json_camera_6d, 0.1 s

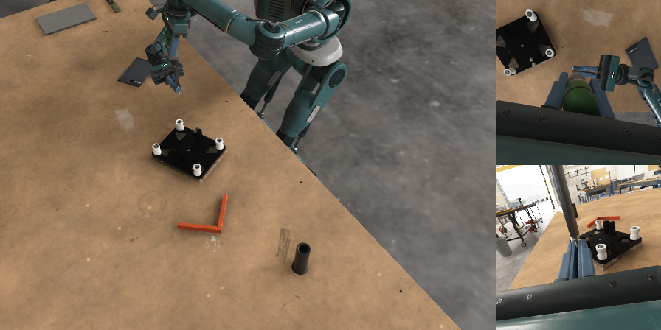R -243 -267 1660, 48 69 -55, -88 38 -30, 4. L -244 -369 1518, -25 67 70, -38 -73 57, 33. Base. Camera 1256, 0 -62 -78
{"right": {"position": [-0.243, -0.267, 1.660], "rotation": [-0.004, -0.624, -0.781, -0.878, 0.376, -0.296], "gripper": 0.004}, "left": {"position": [-0.244, -0.369, 1.518], "rotation": [-0.893, 0.122, -0.434, -0.377, -0.729, 0.571], "gripper": 0.033}, "base": [0.000, 0.000, 0.000]}

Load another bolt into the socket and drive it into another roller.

{"right": {"position": [-0.243, -0.268, 1.659], "rotation": [-0.006, -0.628, -0.778, -0.878, 0.375, -0.296], "gripper": 0.000}, "left": {"position": [-0.245, -0.369, 1.519], "rotation": [-0.961, -0.095, -0.261, -0.089, -0.784, 0.615], "gripper": 0.000}, "base": [0.000, 0.000, 0.000]}
